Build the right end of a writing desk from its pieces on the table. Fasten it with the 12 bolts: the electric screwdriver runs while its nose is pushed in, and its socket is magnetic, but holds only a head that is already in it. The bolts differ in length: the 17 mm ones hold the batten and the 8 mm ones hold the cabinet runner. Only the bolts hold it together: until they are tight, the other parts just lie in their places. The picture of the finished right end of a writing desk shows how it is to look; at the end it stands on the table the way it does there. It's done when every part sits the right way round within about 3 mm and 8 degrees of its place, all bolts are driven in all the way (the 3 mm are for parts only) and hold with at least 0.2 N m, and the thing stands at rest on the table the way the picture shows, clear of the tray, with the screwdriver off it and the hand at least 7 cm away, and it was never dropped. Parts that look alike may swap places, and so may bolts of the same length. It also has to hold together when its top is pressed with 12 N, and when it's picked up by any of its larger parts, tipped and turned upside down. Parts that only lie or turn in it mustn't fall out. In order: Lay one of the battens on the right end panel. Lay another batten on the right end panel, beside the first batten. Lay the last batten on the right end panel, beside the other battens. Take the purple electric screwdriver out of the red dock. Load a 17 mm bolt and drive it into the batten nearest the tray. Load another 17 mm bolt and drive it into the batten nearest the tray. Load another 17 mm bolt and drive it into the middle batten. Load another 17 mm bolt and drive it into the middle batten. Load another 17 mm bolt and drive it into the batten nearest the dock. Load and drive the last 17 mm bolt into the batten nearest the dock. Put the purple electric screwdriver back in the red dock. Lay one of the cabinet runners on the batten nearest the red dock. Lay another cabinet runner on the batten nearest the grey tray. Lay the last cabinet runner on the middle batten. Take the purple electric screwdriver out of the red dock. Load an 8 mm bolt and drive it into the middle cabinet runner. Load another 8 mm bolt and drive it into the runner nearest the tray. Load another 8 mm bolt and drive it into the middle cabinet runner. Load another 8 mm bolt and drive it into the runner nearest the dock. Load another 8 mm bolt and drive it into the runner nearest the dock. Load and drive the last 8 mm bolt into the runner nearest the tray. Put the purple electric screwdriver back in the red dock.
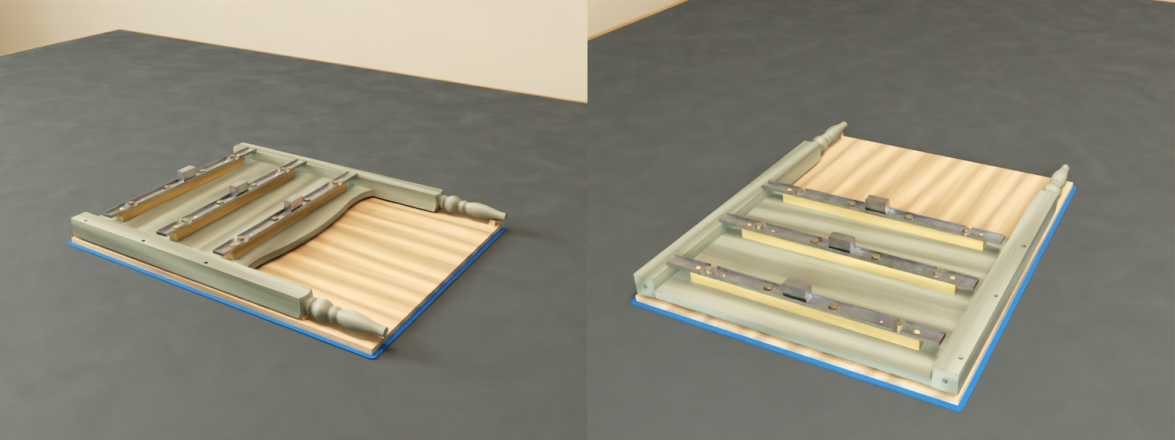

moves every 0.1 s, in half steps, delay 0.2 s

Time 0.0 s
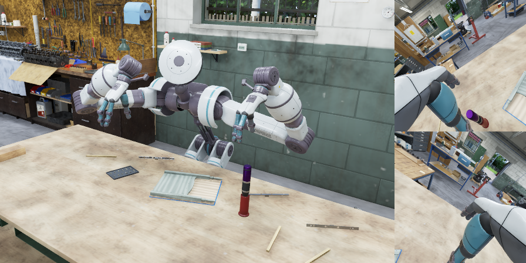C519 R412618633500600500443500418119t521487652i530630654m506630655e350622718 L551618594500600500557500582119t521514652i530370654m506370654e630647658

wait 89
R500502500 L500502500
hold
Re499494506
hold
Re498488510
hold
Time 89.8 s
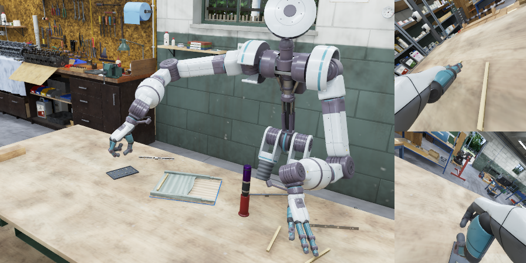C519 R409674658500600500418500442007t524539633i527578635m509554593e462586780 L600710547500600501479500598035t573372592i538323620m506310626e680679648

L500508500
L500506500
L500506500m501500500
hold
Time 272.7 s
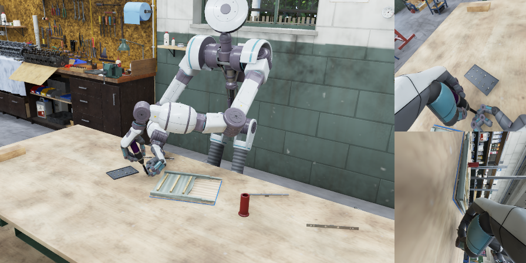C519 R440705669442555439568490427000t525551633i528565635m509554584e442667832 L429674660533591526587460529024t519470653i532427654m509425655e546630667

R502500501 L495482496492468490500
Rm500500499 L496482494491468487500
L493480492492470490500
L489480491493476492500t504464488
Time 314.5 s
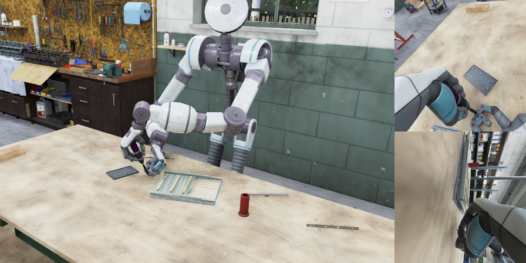C519 R440705669443555439568490427000t525550633i528566635m509555583e439666832 L429674661533591526588460526023t522470652i533426654m509425654e546628665

L503502503499490497500i498516494
L499488497494484495500
L498486495493476492500
L496486494492470490500e491478487
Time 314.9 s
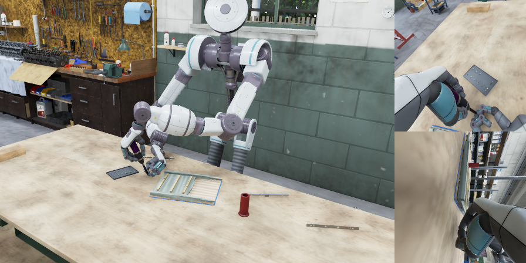C519 R439705669443555439568490427000t524550633i528566635m509555583e439665832 L429674661532591527586460530023t521470652i533426654m509425655e542638675

L494480493490468489500e490468478
R499498502t500502500 L493478492490468489500e487468481
L493480490493472490500e486468483
Rt500502499 L490478489494478493500e487462481
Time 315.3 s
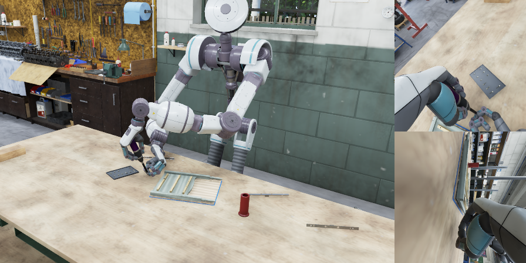C519 R440705669443555439568490427000t524550633i528566635m509555583e439666832 L428671660533590528576457548023t521470652i534426654m509425655e541635673

R501500498i500499500 L489478486495488496500
L490486489
hold
hold
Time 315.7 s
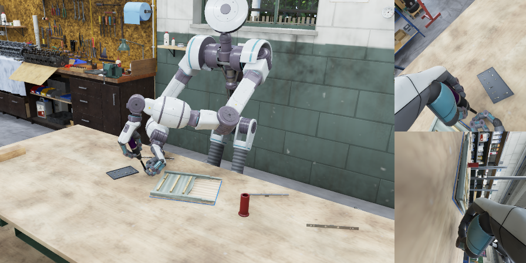C519 R440705669443555439568490427000t524551633i528565634m509555583e439666832 L426667657534590529565455562023t522470652i534426654m509425655e537628670

R500498500 L500496500
hold
hold
hold
hold
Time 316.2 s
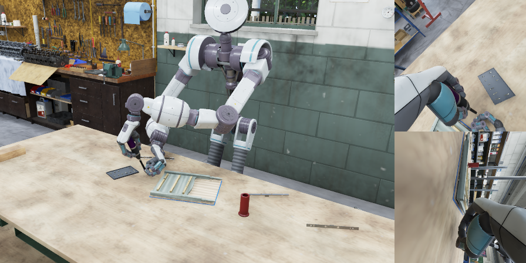C519 R440705669443555439568490427000t524551633i528565634m509555583e439666832 L426667657534590529565456561023t522470652i534426654m509425655e537627670

hold
hold
hold
hold
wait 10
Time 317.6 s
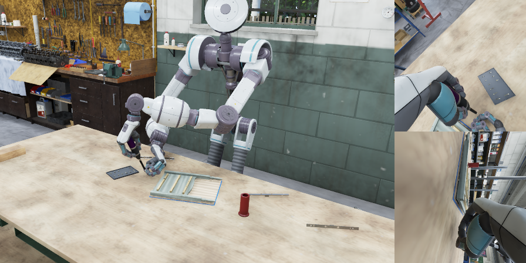C519 R440705669443555439568490427000t524551633i528565634m509555583e439666832 L426667657534590529565456561023t522470652i534426654m509425655e537627670

hold
hold
hold
hold
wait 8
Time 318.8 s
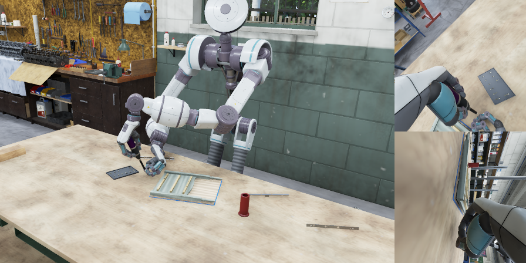C519 R440705669443555439568490427000t524551633i528565634m509555583e439666832 L426667657534590529565456561023t522470652i534426654m509425655e537627670

hold
hold
hold
hold
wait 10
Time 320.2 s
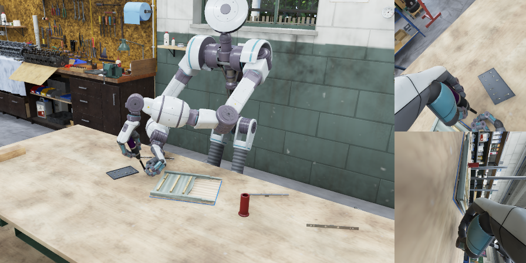C519 R440705669443555439568490427000t524551633i528565634m509555583e439666832 L426667657534590529565456561023t522470652i534426654m509425655e537627670

R503496503t501501500i500500499m500500501 L503492499
R508490510t500497500i499503500m500500503 L503482497
R512484517504494502500t500494501i499507501m500497506 L511468496499500502500e515484482
R512478521507486503500t500493500i499507501m499500508 L521458492496500505500e531474466
R504478520513476506500t500495500e417434500 L538456484491500509500e555480457
R497486516519468506500m500500503e397414486 L556464479488500512500
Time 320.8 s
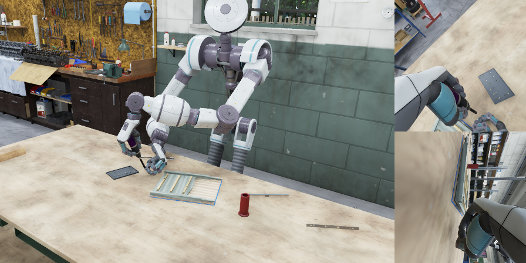C519 R441703671443555439569491428000t524548633i528568635m509554586e438664834 L427664657533590529565456561023t522470652i534426654m509425655e538626668

R488490512521464507500m500501502e391402475 L565478477486498516500
R483492508522464505500e401402466 L564488474485500518500
R484496506522464505500 L564498476485500518500
R480494504522464505500 L563500478485500518500
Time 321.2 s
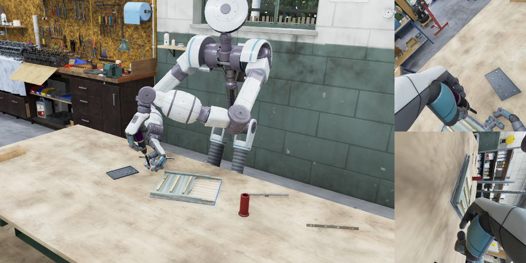C519 R441700674455560434584504446000t524544633i527573635m509554592e414644830 L438657652523595519569470566023t522470652i534426654m509425655e558627660

R479496504522466505500e431406449 L563504478485500518500e590534499
R479496504524464506500 L560510479486500516500
R480496504525458507500 L555518481488500512500
R475490502527454508500 L544518485491500511500
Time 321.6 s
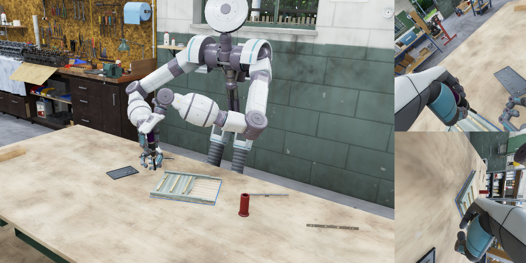C519 R438700675468568434594515470000t524543633i527573635m508555593e400626820 L451658646510599508572487568023t522470652i534426654m509425655e578633659

R477494503530454507500 L528520491495500506500
R479494502530454507500 L514516493
R478496501529454509500 L503506497t503464487
R478498501529454509500
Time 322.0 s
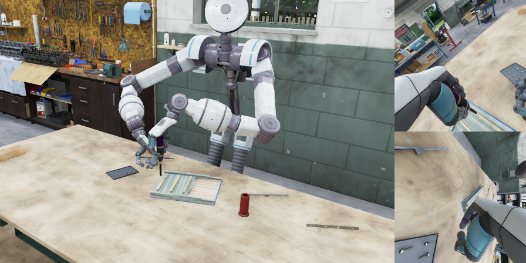C519 R434699677484578440597524505000t524543633i527573635m508555593e396618808 L459662643503600502573496569023t522470652i534426654m509425655e588636660

R480498500529454509500
R481498498529454509500
R481500498528454511500 L502498501
R480502500528454511500e515476408
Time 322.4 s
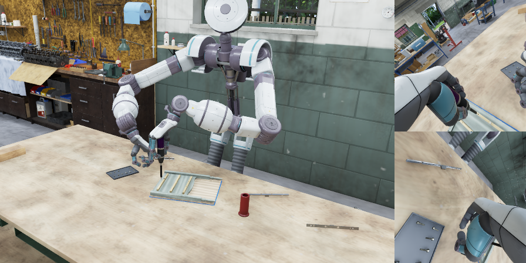C519 R430698677497588452587526541000t524543633i527573635m508555593e397615793 L459663643504600502573496569023t522470652i534426654m509425655e588636660

R480502500530454511500
R481502498530454511500
R483504499528454511500
R483504499527454512500
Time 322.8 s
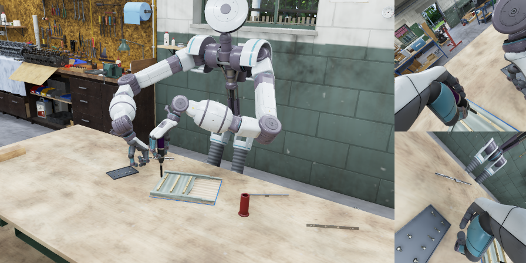C519 R427699678504595468569521569000t524543633i527573635m508555593e400611780 L459663643504600502573496569023t522470652i534426654m509425655e588636660

R483504499527456512500 L500496500499500502500
R485510500526460512500
R484518502520466509500
R486522502516474507500e527496455
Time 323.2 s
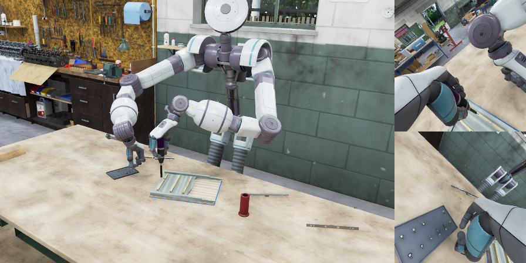C519 R423700679504599490538508592000t524543633i527573635m508555593e408609760 L459663643503600501573497569023t522470652i534426654m509425655e589636661

R488522501510486507500
R494516499505494504500
hold
hold
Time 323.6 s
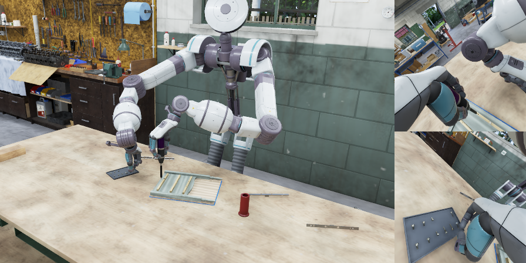C519 R420704680501600499523500597000t524543633i527573635m508555593e412608754 L459663643503600501573497569023t522470652i534426654m509425655e589637661

hold
hold
Lt502464487
hold
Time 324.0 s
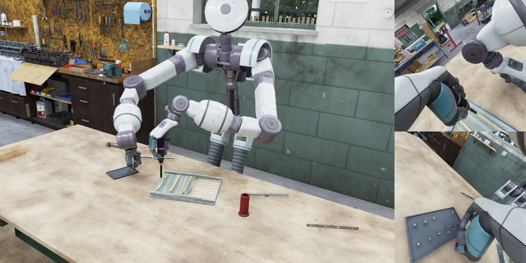C519 R420705680500600500523500597000t524543633i527573635m508555593e413609753 L459663643503600501573497569023t522470652i534426654m509425655e589636661

hold
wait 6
L499500502
L499506502
L501510503
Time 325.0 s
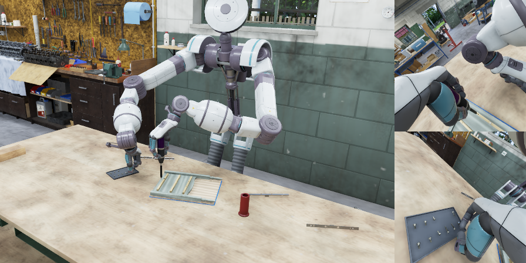C519 R420705680500600500523500597000t524543633i527573635m508555593e413609753 L459663643503600501573497569023t521470652i534426654m509425655e589637661

L501510503
L502506501
L500502500
L500500500
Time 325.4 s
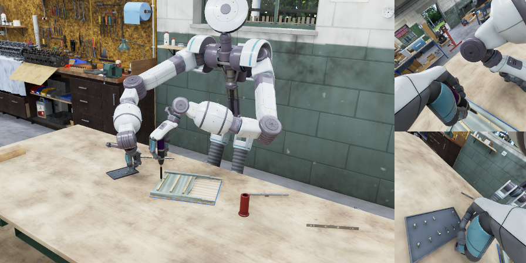C519 R420705680500600500523500597000t524543633i527573635m508555593e413609753 L459665644503600501573497569023t521470652i534426654m509425655e589637661

hold
hold
hold
hold
hold
